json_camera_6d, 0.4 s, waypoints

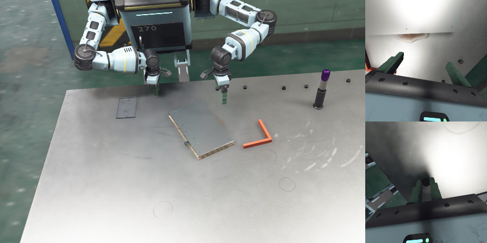R -136 -157 1960, 7 71 71, -16 71 -69, 19. L 177 -132 1756, 7 70 71, -19 -69 70, 109. Base. Camera 1287, -8 -70 -71
{"right": {"position": [-0.136, -0.157, 1.960], "rotation": [0.985, 0.061, -0.161, -0.157, 0.706, -0.691], "gripper": 0.019}, "left": {"position": [0.177, -0.132, 1.756], "rotation": [-0.979, 0.184, -0.087, -0.192, -0.687, 0.701], "gripper": 0.109}, "base": [0.000, 0.000, 0.000]}

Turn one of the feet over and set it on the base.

{"right": {"position": [-0.137, -0.171, 1.946], "rotation": [0.985, 0.061, -0.162, -0.157, 0.707, -0.690], "gripper": 0.017}, "left": {"position": [0.141, -0.134, 1.756], "rotation": [-0.975, 0.019, -0.221, -0.169, -0.712, 0.682], "gripper": 0.047}, "base": [0.000, 0.000, 0.000]}
